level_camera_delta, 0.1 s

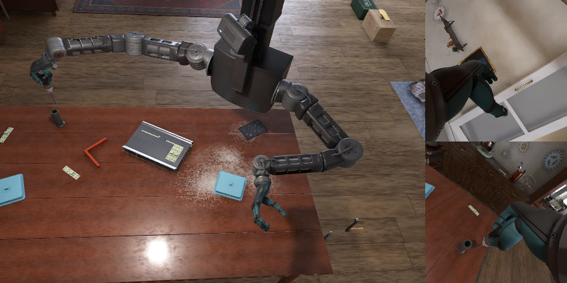R -726 1114 1142, -3 100 4, -100 -3 -6, 23, tips 15 29 123, 21 64 125, 4 71 124, -12 65 122. L 311 1067 447, 60 0 -80, 80 0 60, 75, tips 15 -2 125, 21 -92 126, 4 -92 125, -12 -92 122. Base. Camera 1419, 6 80 59, 100 -8 0

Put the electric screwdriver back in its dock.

R497503495500500500485t502533486i499484495m501486494r500497499 L500500500500500500501t500500500i500500500m500500500r500500500 B500500500
